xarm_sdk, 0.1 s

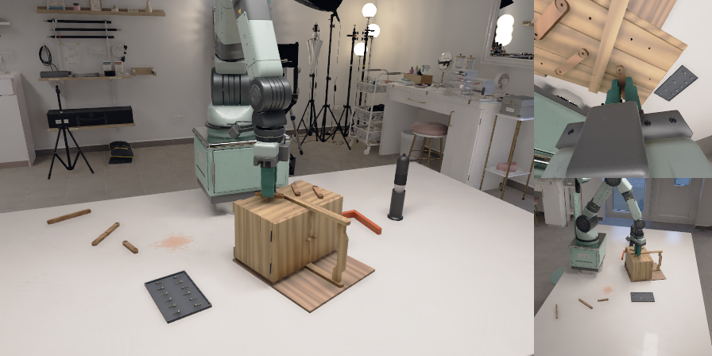R 353 -45 189, 1 1 -100, 82 -58 1, 12. Camera 1160 -374 549, -87 35 -35, 37 93 2
arm.set_servo_cartesian([352.6, -45.2, 188.9, 179.6, -0.8, 54.6])
arm.set_gripper_position(105)

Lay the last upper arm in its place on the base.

arm.set_servo_cartesian([351.4, -46.1, 186.9, 179.6, -0.7, 54.6])
arm.set_gripper_position(53)
